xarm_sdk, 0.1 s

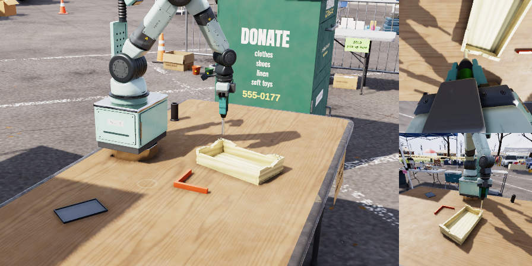R 345 149 198, 1 3 -100, 16 -99 -3, 33. Camera 988 -1631 770, -37 87 -34, 92 39 2
arm.set_servo_cartesian([344.5, 149.1, 198.4, -178.5, -0.7, 9.0])
arm.set_gripper_position(296)

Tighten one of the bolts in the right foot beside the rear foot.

arm.set_servo_cartesian([343.5, 151.4, 194.6, -179.8, -1.0, 9.0])
arm.set_gripper_position(1)
